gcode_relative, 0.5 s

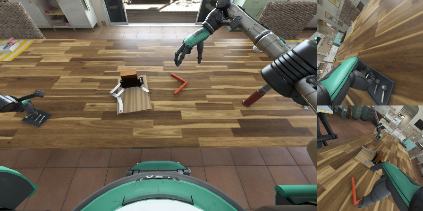R 596 -154 189, -11 1 -99, -18 98 3, 96, tips 15 -10 124, 23 103 125, 7 104 125, -10 40 66, -21 39 60. L 413 643 19, -15 19 -97, -77 -63 -1, 0, tips 15 -36 124, 16 -58 125, 7 -45 63, -10 -43 56, -22 -42 51. Base. Head -1 49. Camera 136 -1 507, 54 -1 -84, -1 -100 0

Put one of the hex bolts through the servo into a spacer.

T2 G91 G1 X4.5 Y-2.6 Z14.8 A0.0 B0.0 C0.0 S0.0
